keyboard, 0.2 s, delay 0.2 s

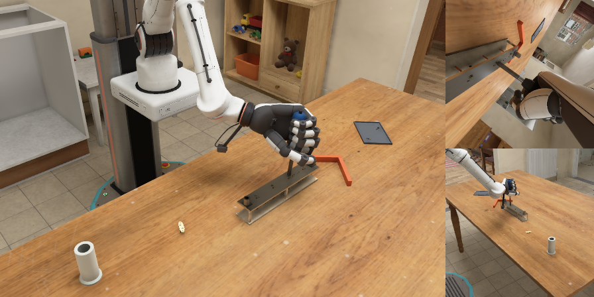R 240 555 810, 59 17 -79, 77 18 62, 0, tips 49 92 145, 29 59 90, 8 56 92, -14 51 84, -31 49 80. Base. Camera 717, 1 55 84, 100 -1 0

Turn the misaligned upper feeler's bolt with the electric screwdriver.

> d8 w10 q8
